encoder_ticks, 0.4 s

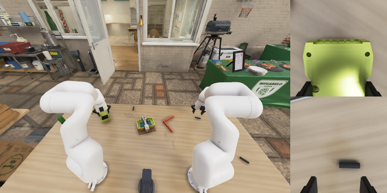R joints 19 23 -38 117 20 46 -17, 551 -475 88, 0 0 -100, -23 -97 0, 66. L joints 25 19 -39 128 18 38 3, 513 442 64, 0 1 -100, 49 -87 -1, 77. Camera -76 4 816, 75 4 -66, 5 -100 0
2265,2314,1619,3378,2276,2568,1853,66,2329,2259,1610,3508,2252,2482,2081,77

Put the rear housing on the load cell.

2265,2314,1619,3378,2276,2569,1854,66,2480,2113,1562,3559,2113,2540,2441,65
